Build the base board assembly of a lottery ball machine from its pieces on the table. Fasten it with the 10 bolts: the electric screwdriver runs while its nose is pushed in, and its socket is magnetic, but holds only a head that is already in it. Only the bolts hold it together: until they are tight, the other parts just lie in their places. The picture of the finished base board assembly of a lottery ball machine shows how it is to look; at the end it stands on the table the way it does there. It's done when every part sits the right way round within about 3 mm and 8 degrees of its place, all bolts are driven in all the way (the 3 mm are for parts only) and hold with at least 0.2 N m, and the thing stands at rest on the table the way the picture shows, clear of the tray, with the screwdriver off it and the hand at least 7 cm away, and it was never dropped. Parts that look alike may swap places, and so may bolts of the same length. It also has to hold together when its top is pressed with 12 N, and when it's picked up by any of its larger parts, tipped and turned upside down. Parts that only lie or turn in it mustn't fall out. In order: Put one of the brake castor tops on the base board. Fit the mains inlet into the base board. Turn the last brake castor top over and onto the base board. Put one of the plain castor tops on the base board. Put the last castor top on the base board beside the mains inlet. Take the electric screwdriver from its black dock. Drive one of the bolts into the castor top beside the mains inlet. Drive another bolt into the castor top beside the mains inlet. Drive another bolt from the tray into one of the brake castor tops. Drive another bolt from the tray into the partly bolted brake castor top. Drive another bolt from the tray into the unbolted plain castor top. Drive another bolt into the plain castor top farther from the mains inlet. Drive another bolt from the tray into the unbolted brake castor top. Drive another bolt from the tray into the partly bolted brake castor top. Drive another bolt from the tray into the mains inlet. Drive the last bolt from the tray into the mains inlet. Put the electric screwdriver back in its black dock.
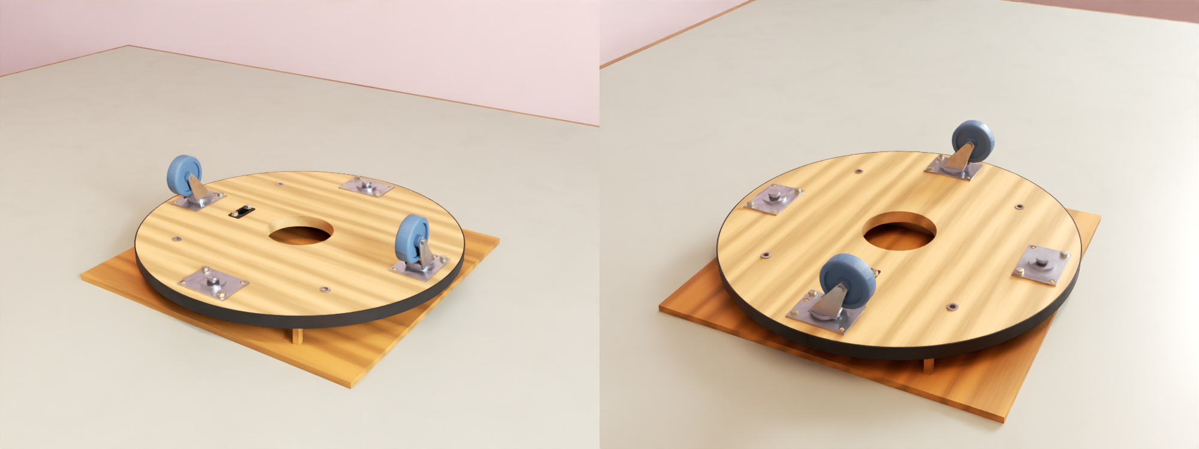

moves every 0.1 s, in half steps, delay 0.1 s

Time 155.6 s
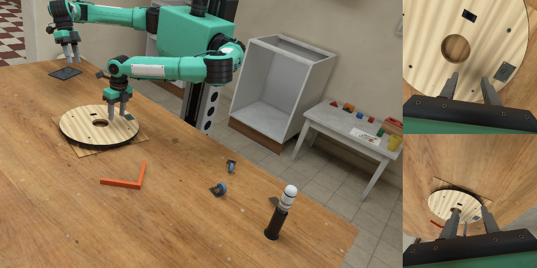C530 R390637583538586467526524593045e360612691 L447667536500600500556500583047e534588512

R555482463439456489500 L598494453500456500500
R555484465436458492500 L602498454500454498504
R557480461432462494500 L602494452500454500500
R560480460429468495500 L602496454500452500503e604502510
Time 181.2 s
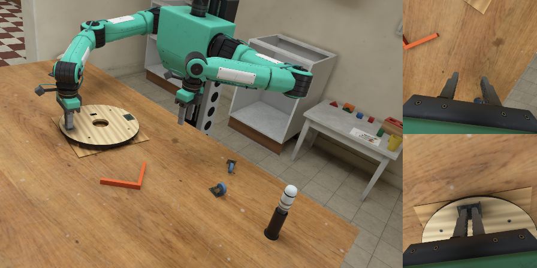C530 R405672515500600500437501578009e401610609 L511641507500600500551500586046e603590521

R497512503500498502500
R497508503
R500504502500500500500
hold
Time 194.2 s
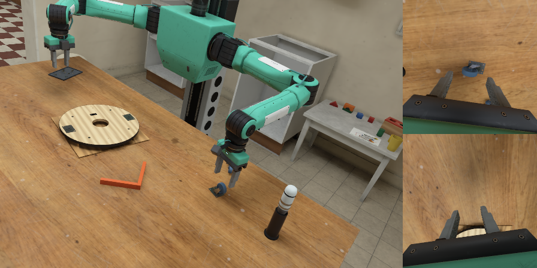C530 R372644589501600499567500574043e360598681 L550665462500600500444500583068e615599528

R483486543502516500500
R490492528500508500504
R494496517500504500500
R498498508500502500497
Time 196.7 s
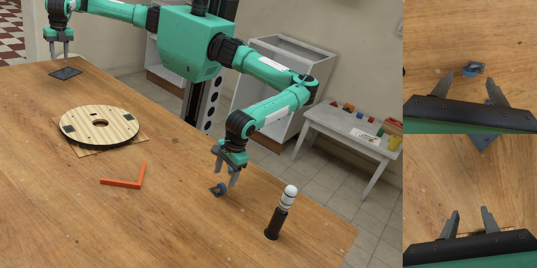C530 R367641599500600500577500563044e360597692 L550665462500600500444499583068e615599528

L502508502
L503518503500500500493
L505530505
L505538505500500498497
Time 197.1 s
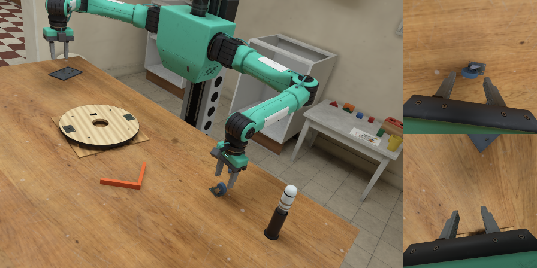C530 R367641599500600500577500563044e360597692 L550668462500600501444499583057e615599528

L503536505
L501528504
L501518504
L502512502
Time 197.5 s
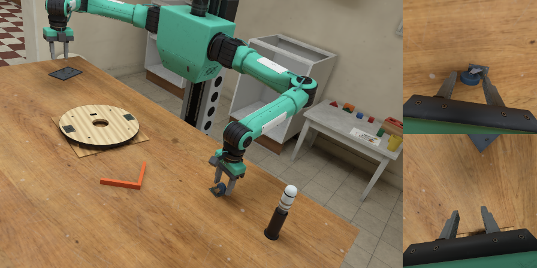C530 R367641599500600500577500563044e360597692 L551676463501600501444500583054e614601528

L500504502
hold
L500496502498500500460
L500496502498500500460
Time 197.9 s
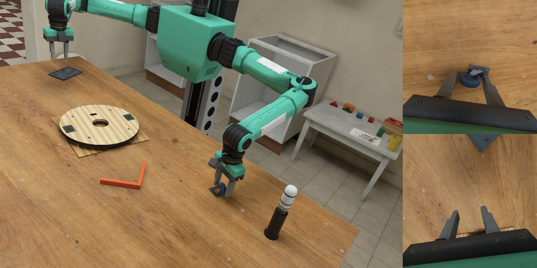C530 R367641599500600500577500563044e360597692 L551677462501600501444500583054e614601528

L500498502500500500460
L502498502500500500490
L502498502500500500490
L502498502500500500490
hold
L500498502
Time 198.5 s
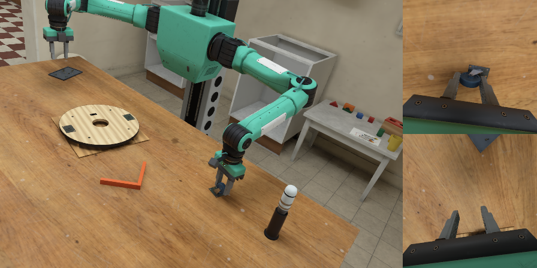C530 R367641599500600500577500563044e360597692 L551677462501600500444500583039e614601528

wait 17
L500496502
L500482502
L497468503
L479456512500504500500
L457454521500510500500
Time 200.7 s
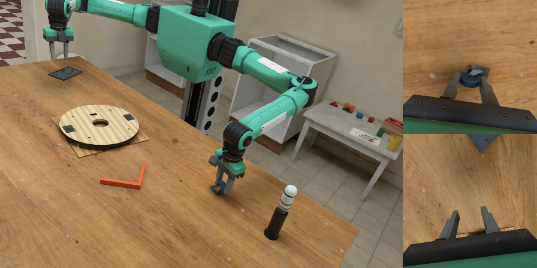C530 R367641599500600500577500563044e360597692 L551674462501600500444500583039e615600528

L432458530500520500500
L414464539500526500500
L407472543500532500500e455482472
L403476545500536502500
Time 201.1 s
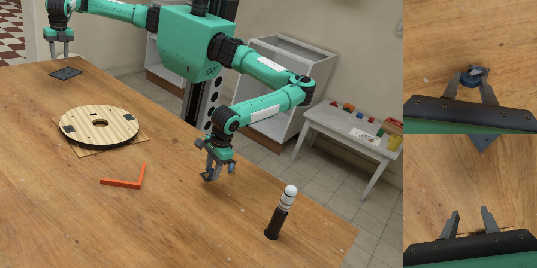C530 R367641599500600500577500563044e360597692 L537665469501600500456500590039e610599525

L403478545502540502500
L404482545502542500500
L404486545500544500500
L403488543500546502500
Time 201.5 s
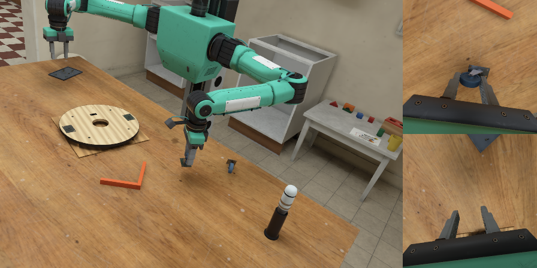C530 R367641599500600500577500563044e360597692 L516661478500600501484499599039e599595519

L403490543500548502500e424486472
L403488545500548500500
L403488545500548500500
L405492543500546502500
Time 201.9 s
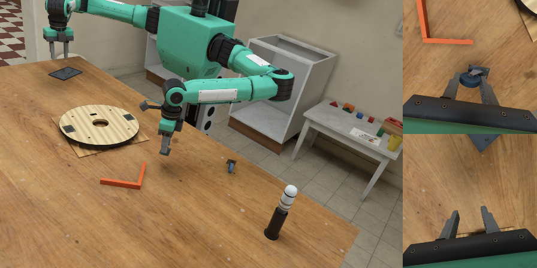C530 R367641599500600500577500563044e360598692 L495659487500600500520500598039e584593513

L407494543500546502500
L407494543500544500500e411492487
L405496543500540500500
L405498543500538502500
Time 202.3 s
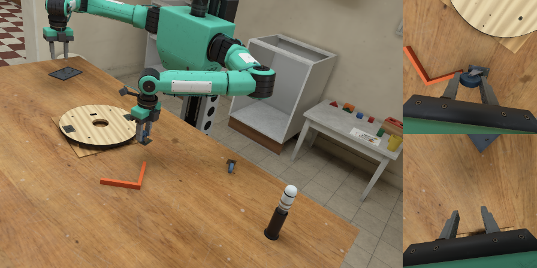C530 R367641599500600500577500563044e360597692 L474658497500600500552500585039e566591509

L407504542500534502500
L412508540500530502500
L425518535500524500500e419506505
L443528527500516500500
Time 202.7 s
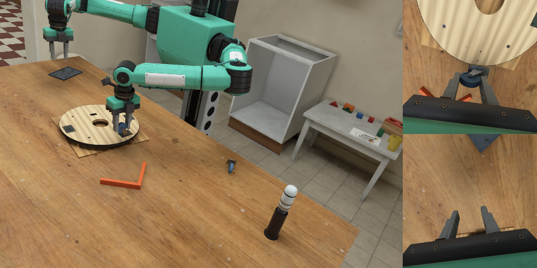C530 R367641599500600500577500563044e360597692 L453659506500600500573500569039e546592509

L470530516500508502500
L491528504
L500510498
L502502500
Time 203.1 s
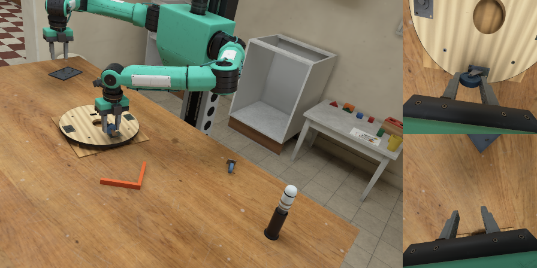C530 R367641599501600500577500563044e360596692 L445666509500600500578500563039e537594510

hold
hold
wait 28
L505504497
L508510491498500500500
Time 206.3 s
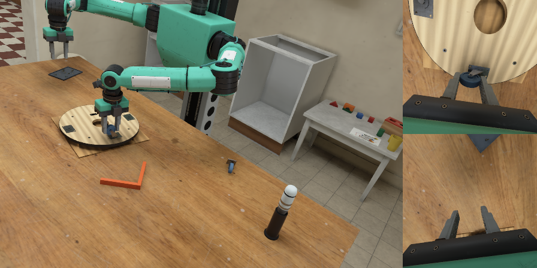C530 R367641599501600500577500563044e360596692 L445666509500600500578500563039e537595510

L508512493
L505510497
hold
hold
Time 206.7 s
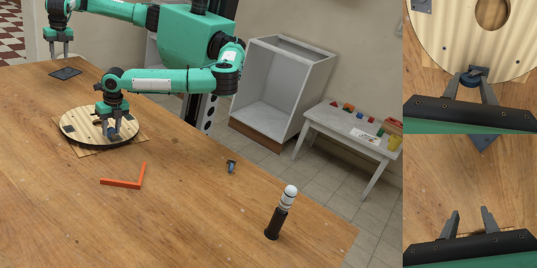C530 R367641599501600500577500563044e360596692 L446668508500600499578500563039e538596510

hold
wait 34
L502504498498502502500
L503502497
hold
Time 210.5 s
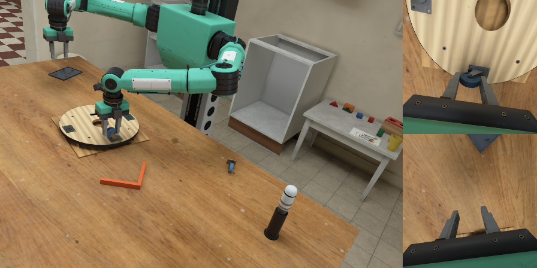C530 R367641599501600500577500563044e360596692 L445668508500600499578501563039e538596510

hold
L502500500500500500500
L502502500
hold
hold
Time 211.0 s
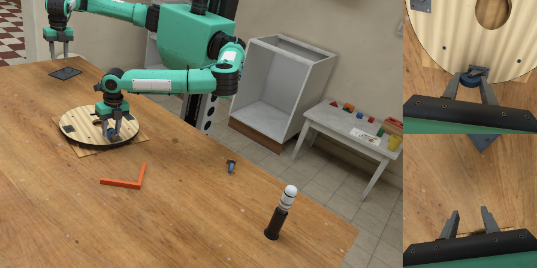C530 R367641599501600500577500563044e360596692 L446669507500600499578501562039e538596510

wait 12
L502500500
L502498498500500500516
hold
hold
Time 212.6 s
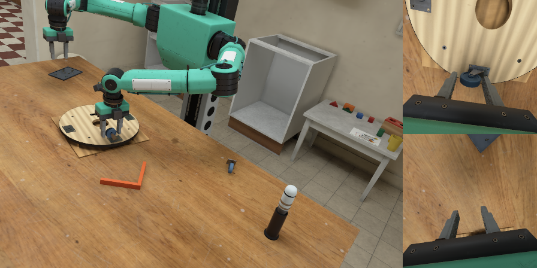C530 R367641599501600500577500563044e360596692 L446669507500600499578501562055e538596510

hold
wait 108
R504496499500498500500 L502496502
R516492493498496500500 L502484502
R530488486497492497500 L506468501
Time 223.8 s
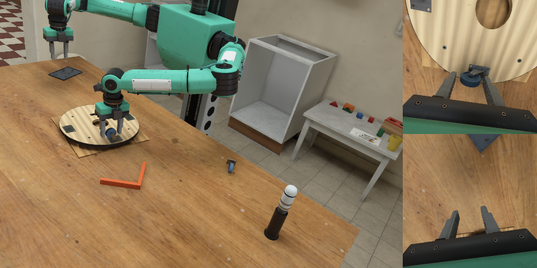C530 R367641599501600500577500564044e360596692 L446668507500600499578501562055e538596510

R548480477493482496500 L525452499500496502500
R562474468489474496500 L547446500500488502504
R577466457481464494500 L573454501500476500500
R587464447475452495500 L592468501502462500500
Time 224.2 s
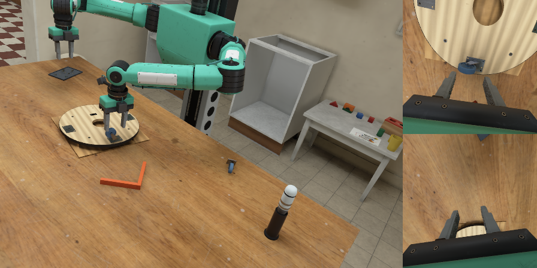C530 R376637594503600494568502573044e360595688 L451660507499600498576502566059e544592509

R592462442470444496500 L604478500502452500500
R596460443468442497500e504500464 L606486500502444500500e599492507
R596460445463440500500 L608492501500438500500
R593456446461440502500 L609494499500434500503
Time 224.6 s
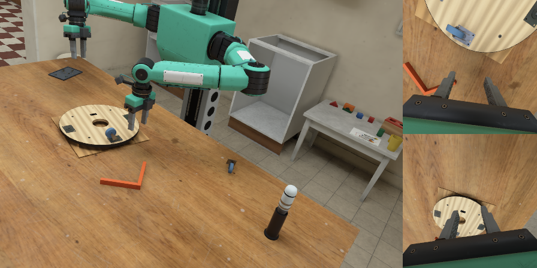C530 R396629582512596476535518592044e360596681 L472654507499600499549501587059e566589510

R593456446460442506500 L609498499502430500500
R591456448459446510500 L607504498502428498500
R591458448461452510500 L607504496502426498497e595510535
R586458451465458511500e511498447 L607502496500424500500
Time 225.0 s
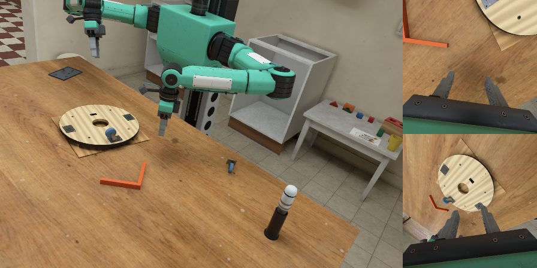C530 R416620570523587456493546588044e361597673 L496654506499600499498501600062e589591515

R576464459471468510500 L608502501500424500500
R564470469478478508500 L607504505502426500500
R543480479487486503500 L604506504502428498500
R528486485491492502500 L604506502500430498500
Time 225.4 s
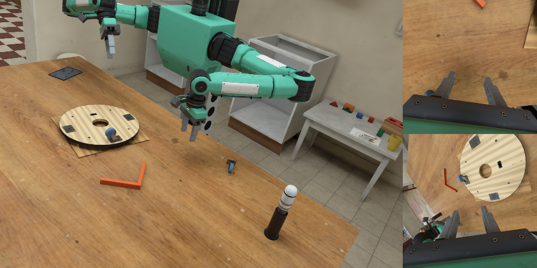C530 R433612560529578445468562572044e364596662 L519656506498600500444499583059e611595526

L604508502500434498505
L606508500500438498500
R499498504 L606510500500444500497
L600514501500452500500
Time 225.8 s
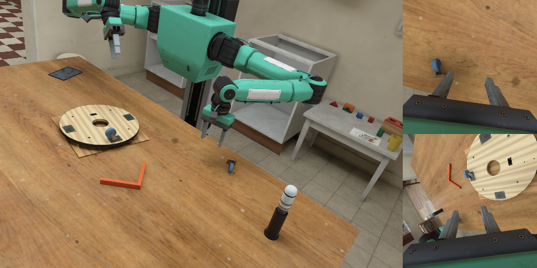C530 R436611558530577443465564568044e365596659 L545658505499600500408499540064e633603546

L586518500500464498500
L566518498500474498500
L539520500500486498500
L516522503500494500500
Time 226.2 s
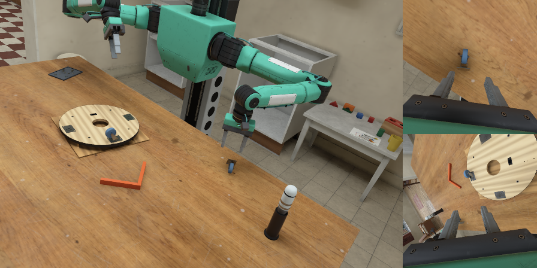C530 R437611558530577443465564568044e365596659 L561662504499600500401499517061e640605555

L502514502
hold
hold
hold
